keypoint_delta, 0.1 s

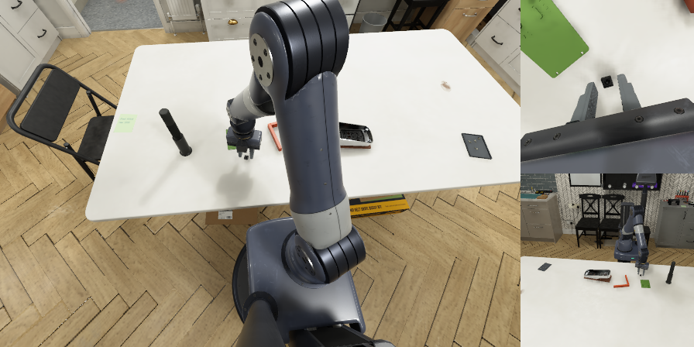R -52 647 422, 0 100 -1, 98 0 -18, 32. Base. Camera 676, 0 88 47, 100 0 0

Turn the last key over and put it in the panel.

R499510498505499502496499504
